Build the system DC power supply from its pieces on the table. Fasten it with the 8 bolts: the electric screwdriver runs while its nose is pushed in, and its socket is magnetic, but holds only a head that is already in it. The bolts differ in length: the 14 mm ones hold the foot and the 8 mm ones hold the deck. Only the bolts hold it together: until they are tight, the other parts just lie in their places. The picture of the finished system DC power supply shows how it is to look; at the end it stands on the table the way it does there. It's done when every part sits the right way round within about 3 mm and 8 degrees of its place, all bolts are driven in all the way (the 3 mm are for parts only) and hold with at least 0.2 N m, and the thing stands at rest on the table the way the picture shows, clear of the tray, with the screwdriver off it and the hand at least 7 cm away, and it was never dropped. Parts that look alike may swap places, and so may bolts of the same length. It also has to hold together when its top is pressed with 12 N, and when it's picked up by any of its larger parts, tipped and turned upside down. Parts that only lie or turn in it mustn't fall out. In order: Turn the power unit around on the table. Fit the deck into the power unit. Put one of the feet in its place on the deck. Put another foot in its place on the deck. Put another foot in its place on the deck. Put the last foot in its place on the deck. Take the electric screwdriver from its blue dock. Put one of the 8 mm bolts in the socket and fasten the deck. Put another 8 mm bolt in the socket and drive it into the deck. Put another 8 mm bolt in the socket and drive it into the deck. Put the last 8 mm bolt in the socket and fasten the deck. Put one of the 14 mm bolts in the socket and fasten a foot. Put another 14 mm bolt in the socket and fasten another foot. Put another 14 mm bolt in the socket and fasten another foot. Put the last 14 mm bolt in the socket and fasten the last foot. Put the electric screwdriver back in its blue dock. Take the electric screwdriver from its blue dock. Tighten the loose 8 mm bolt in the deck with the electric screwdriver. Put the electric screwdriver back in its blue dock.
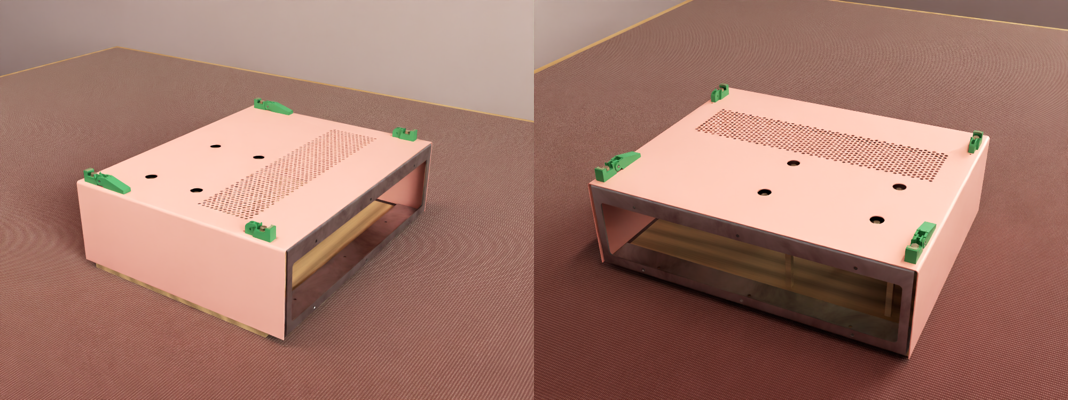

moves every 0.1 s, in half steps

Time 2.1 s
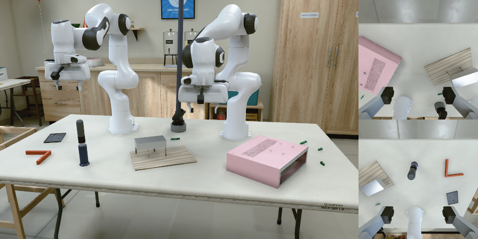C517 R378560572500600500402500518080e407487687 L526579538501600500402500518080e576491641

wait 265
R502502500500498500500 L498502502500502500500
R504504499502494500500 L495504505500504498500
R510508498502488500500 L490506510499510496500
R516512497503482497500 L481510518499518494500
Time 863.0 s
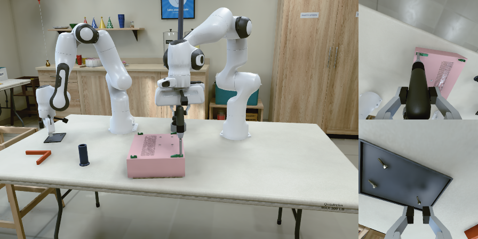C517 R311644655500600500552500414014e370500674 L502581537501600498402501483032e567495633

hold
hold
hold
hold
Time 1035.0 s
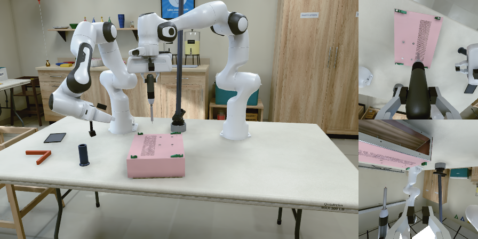C517 R420599588577544546445508583012e393500653 L469554577501600498402501483032e567491647

R407488543490466519500 L495500505
R408490546490466519500 L490506512
R409490550490466519500 L483514526
R407488551492466518500 L474522542
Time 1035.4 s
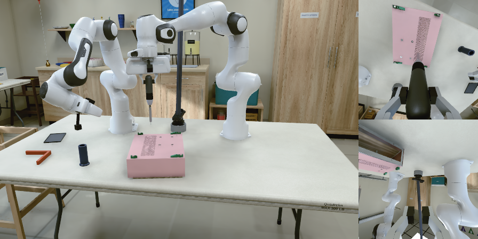C517 R400597598558557559426506567012e394497659 L467556581501600498402501482032e567491647

R416488549493468516500 L464530559
R428488546495470513500 L459534566
R448490536496476511500 L456536571
R466494524497484507500 L452536572
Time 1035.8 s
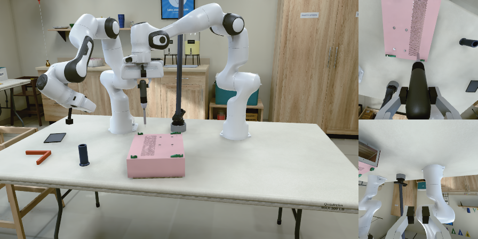C517 R386594606542563565415502553012e395494664 L459563594501600497402501482032e564491648

R484498512499492504500 L455534567
R495498503 L460530560
L470528543
R500500500 L484528528
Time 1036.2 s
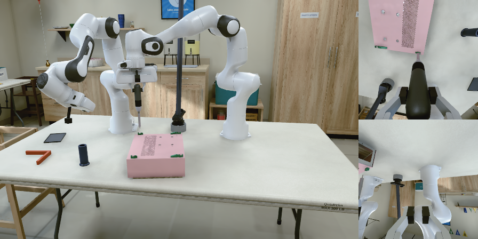C517 R384594607539565566414500550012e396494665 L450571607501600497402501483032e560493647

L494524511
L497518503
L500510500
L500502500
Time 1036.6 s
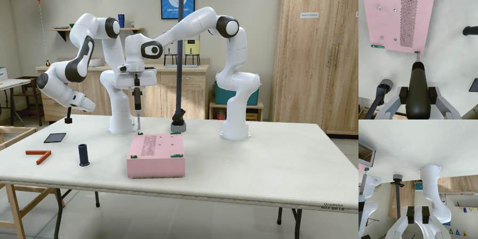C517 R384594607539564566414500550012e396494665 L449575608501600497402501483032e559494646

L500498500
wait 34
L500502502
L500508502
L500510502
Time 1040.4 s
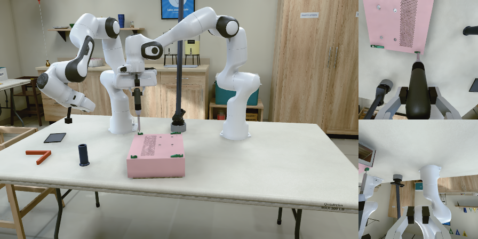C517 R384594607539564566414500550012e396494665 L449576608501600497402500483032e559494646

L502508502
hold
L500500500
L498500500
